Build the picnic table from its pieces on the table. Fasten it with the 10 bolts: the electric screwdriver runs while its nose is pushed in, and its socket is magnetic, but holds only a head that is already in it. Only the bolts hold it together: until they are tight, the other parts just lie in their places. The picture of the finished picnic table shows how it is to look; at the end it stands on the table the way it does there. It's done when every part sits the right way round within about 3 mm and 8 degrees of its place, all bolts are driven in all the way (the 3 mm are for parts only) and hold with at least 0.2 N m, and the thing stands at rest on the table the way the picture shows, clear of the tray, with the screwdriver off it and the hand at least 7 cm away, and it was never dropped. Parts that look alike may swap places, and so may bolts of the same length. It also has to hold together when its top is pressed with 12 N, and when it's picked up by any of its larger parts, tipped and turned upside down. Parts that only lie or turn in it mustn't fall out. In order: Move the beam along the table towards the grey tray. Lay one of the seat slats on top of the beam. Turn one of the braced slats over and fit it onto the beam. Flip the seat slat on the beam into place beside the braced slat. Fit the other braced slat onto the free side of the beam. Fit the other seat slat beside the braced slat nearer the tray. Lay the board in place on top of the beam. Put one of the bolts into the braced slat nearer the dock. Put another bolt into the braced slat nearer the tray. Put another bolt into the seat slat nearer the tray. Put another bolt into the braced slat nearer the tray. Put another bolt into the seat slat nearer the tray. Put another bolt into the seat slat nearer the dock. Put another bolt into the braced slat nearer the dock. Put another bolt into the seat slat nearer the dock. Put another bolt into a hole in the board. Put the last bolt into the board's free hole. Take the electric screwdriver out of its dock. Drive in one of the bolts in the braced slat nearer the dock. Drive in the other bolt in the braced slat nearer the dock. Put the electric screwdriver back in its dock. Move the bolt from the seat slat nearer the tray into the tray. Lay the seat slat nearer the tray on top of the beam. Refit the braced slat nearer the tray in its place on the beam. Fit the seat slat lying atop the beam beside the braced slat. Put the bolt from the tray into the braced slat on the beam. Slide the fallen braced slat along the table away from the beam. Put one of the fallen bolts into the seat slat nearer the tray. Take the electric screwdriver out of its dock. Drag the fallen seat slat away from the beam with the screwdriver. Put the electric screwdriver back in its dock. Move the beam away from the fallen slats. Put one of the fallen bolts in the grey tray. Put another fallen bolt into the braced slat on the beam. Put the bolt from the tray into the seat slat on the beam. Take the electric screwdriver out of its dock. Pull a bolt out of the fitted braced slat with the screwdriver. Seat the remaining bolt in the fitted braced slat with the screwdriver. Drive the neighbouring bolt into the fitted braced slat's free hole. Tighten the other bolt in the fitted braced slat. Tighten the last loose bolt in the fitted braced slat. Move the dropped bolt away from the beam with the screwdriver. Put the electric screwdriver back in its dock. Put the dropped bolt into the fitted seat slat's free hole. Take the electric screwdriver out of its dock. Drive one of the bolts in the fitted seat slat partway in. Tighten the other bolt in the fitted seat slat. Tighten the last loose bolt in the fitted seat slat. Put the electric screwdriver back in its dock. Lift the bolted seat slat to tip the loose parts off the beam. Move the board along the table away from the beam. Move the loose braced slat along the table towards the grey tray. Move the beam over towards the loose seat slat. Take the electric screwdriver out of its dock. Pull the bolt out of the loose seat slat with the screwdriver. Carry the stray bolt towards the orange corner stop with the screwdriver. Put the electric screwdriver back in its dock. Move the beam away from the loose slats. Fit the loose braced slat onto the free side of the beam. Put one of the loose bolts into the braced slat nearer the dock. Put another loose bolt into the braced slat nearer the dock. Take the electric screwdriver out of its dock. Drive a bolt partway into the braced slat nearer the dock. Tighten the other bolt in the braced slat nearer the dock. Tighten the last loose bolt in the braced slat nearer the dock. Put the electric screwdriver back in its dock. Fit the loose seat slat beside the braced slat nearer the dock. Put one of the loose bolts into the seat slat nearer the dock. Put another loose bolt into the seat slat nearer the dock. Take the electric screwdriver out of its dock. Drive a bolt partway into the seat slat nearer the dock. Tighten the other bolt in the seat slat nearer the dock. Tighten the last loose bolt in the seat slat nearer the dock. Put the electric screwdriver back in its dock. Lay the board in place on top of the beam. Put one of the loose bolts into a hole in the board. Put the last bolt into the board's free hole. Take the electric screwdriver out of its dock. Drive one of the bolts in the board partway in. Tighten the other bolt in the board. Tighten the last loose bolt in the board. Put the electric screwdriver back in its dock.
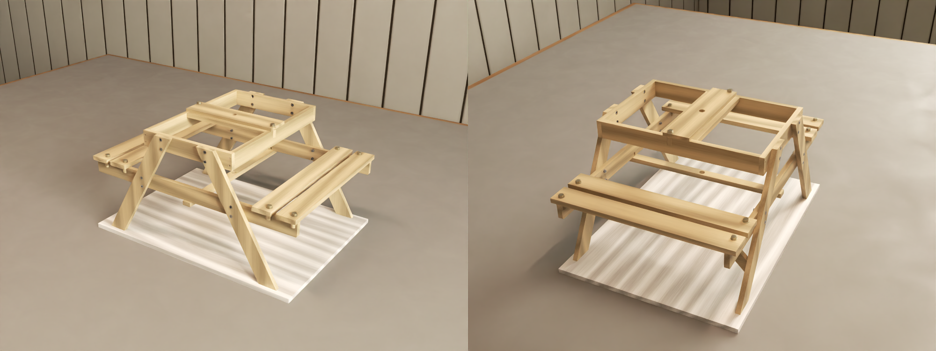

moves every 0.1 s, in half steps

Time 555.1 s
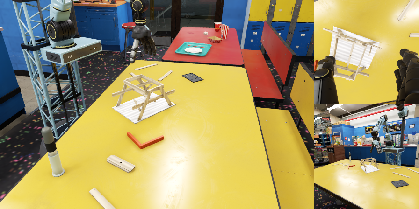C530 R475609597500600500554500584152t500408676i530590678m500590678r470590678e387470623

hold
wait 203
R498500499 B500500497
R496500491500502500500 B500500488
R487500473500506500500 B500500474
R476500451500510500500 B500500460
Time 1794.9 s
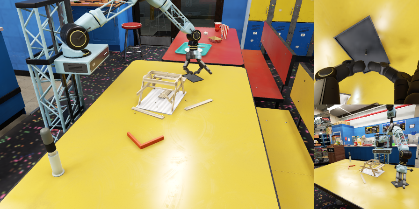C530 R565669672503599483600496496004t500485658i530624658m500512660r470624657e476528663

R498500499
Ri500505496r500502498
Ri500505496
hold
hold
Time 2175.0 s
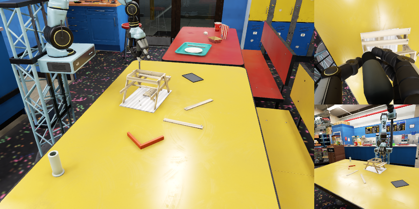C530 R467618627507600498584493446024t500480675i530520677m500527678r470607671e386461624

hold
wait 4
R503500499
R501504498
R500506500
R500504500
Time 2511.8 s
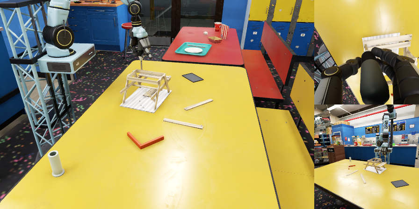C530 R469618634505600497584494445023t500480675i530519677m500526678r470607671e388464634

hold
hold
hold
hold
hold
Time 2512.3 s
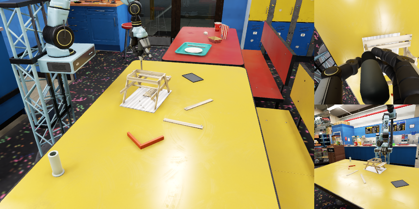C530 R469618634505600497584494445023t500480675i530519677m500526678r470607671e388464634

hold
hold
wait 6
R500500500
hold
hold
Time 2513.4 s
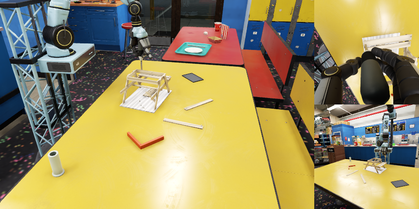C530 R469618634505600497584494445023t500480675i530519677m500526678r470607671e388464634

hold
hold
hold
hold
hold
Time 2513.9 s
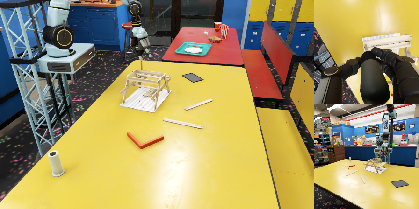C530 R469618634505600497584494445023t500480675i530519677m500526678r470607671e388464634

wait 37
Rm500480493
hold
hold
hold
hold
R501496498
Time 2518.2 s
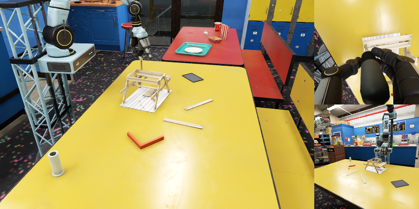C530 R469618634505600497584494445023t500480675i530519677m500526678r470607671e388464634

R501494498
R500492500
R500492500
R500490500
R500488500
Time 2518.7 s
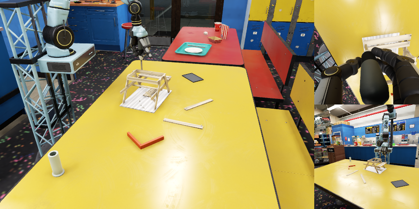C530 R469617634505600497584494445023t500480675i530519677m500526678r470607671e387463633

R500488500
R500488500
R500490500
R499492497
R497494494
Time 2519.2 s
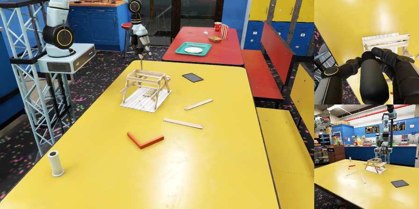C530 R469615634506600497584494445023t500480675i530519677m500526678r470607671e385462632

R495496488
R492496480
R491498475
R489498474
R488498476
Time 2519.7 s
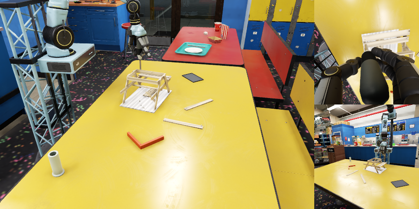C530 R468614629505600497583494445023t500480675i530519677m500526678r470607671e384462629

R492498482
R495498488
R498498495
hold
hold
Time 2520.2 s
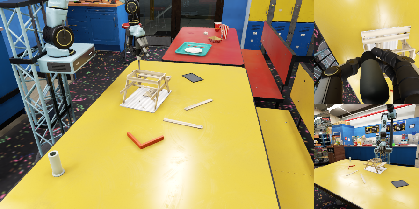C530 R466614626505600497584494445023t500480675i530519677m500526678r470607671e383461627

hold
hold
hold
hold
hold
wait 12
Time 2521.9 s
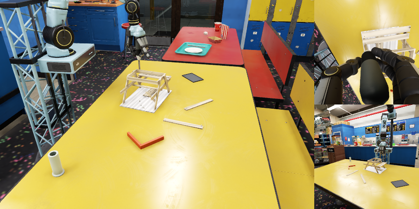C530 R466614626505600497584494445023t500480675i530519677m500526678r470607671e383461627

hold
hold
hold
hold
hold
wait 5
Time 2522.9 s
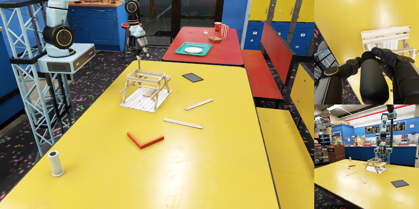C530 R466614626505600497584494445023t500480675i530519677m500526678r470607671e383461627

hold
hold
hold
hold
hold
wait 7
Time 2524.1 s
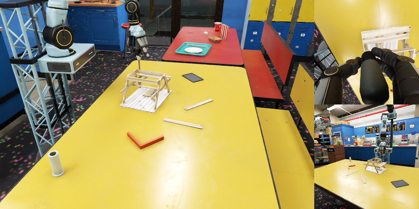C530 R466614626505600497584494445023t500480675i530519677m500526678r470607671e383461627

hold
hold
hold
hold
hold
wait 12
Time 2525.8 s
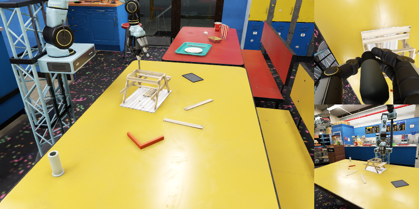C530 R466614626505600497584494445023t500480675i530519677m500526678r470607671e383461627

hold
R499500502
R499502506
R499504506
R501502503
R500500500
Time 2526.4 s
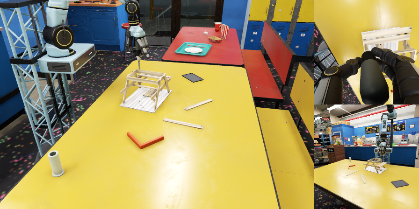C530 R466615627505600497584494445023t500480675i530519677m500526678r470607671e384461628

hold
hold
hold
hold
hold
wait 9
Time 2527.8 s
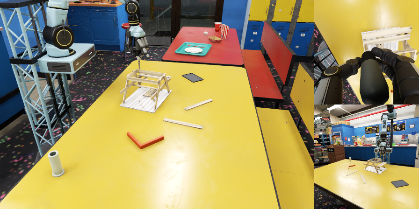C530 R466616627505600497584494445023t500480675i530519677m500526678r470607671e384461628

hold
hold
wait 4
R498500499
R498502499
R501502498
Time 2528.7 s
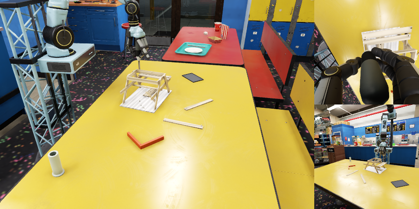C530 R466616627505600497584494445023t500480675i530519677m500526678r470607671e384462628

R501500498
hold
hold
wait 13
R500500500
R500502500
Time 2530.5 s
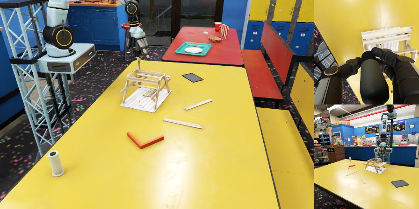C530 R466617626505600497584494445023t500480675i530519677m500526678r470607671e385462629

R499504502
R499504502
hold
hold
hold
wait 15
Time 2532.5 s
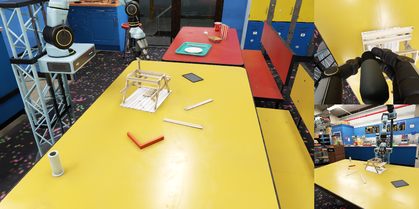C530 R466618627505600497584494445023t500480675i530519677m500526678r470607671e385462629

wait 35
R500498500
hold
R500500500
R500502500
hold
hold
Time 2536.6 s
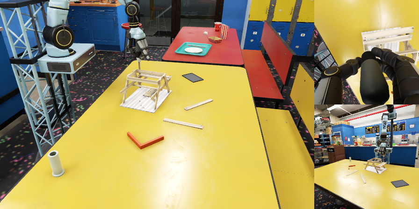C530 R466618627505600497584494445023t500480675i530519677m500526678r470607671e386462630

hold
hold
hold
hold
hold
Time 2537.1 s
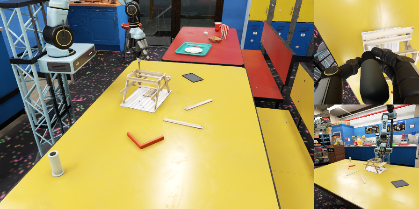C530 R466618627505600497584494445023t500480675i530519677m500526678r470607671e386462630

hold
hold
hold
hold
hold
hold
hold
hold
hold
hold
hold
hold
hold
R498500499
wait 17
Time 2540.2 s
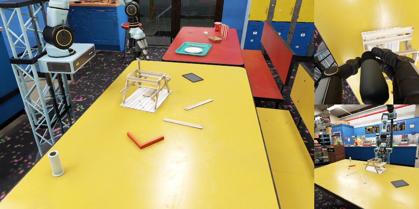C530 R466618627506600497584494445023t500480675i530519677m500526678r470607671e386462629

R500500500500498500500
R503500499499478502500
R505500496499454502500
R506500494500442500500
R506500494500438500500
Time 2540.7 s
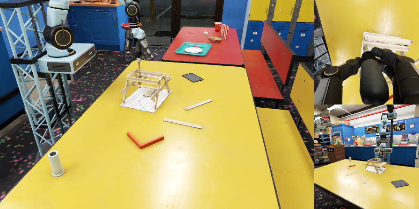C530 R467618626506600499597494477023t500480675i530519677m500526678r470607671e387462627

R506500497499438502500
R507500499499438502500
R507500499500438500500
R505500498500438500500
R507500499500440500500e509502496
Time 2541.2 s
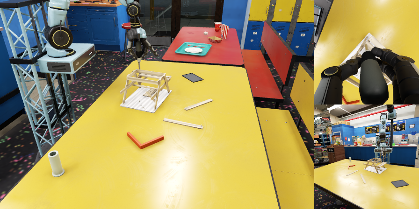C530 R469618626505600501593495535023t500480675i530519677m500526678r470607671e389462623

R507500499500440500500
R506500501500438500500
R506500501500438500500
R505500503500438500500
R505500503500438500500
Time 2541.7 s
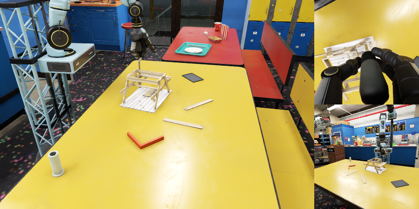C530 R470618626504600504563494578023t500480675i530519677m500526678r470607671e391462621

R505500503500440500500
R504498505500440500500
R503498506500438500500
R504500505500438500500
R504500505500440500500
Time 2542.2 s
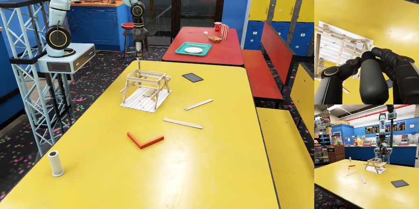C530 R472618628501600506504494600023t500480675i530519677m500526678r470607671e394463618

R502500505500440500500
R499500506500438500500
R501498507500438500500
R501500507500438500500e509504500
R499500506500440500500
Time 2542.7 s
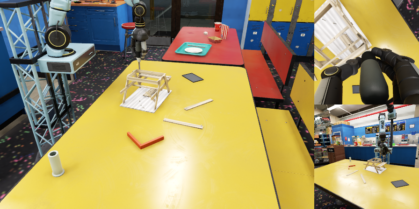C530 R472618629497600505448494585023t500480675i530519677m500526678r470607671e396463616

R497500505500440500500
R498498504500442500500
R500498500500480500500
R501500498500532500500
R503500495500558500500
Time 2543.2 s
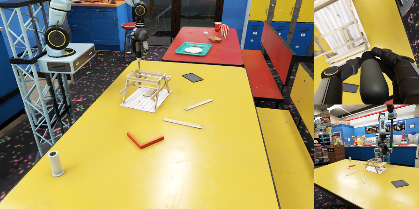C530 R472618630497600505437494578023t500480675i530519677m500526678r470607671e396464616

R503498495500564500500
R501498494500564500500
R499498493500564500500
R498498492500564500500
R498498495500562500500
